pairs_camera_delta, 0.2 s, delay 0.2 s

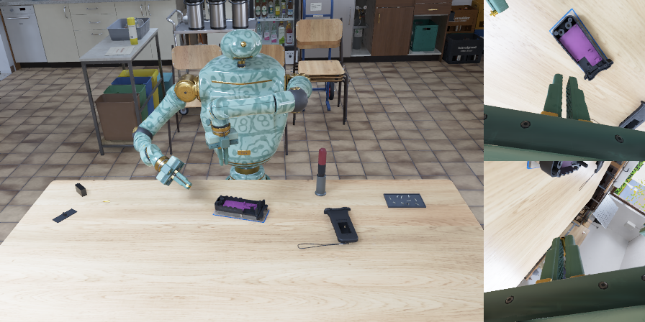R -211 93 1788, 75 56 -36, 60 -80 -2, 5. L -68 2 1711, 5 87 49, 95 -20 26, 7. Base. Camera 1078, -4 -87 -48

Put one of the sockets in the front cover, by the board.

R: position x=+44 y=+2 z=-19 rotation rx=-33.5 ry=-11.8 rz=+6.6 grip=-5 | L: position x=-67 y=+43 z=+12 rotation rx=+1.5 ry=+27.9 rz=+16.2 grip=+1 | base forward=+0 left=+0 turn_left=+0.0
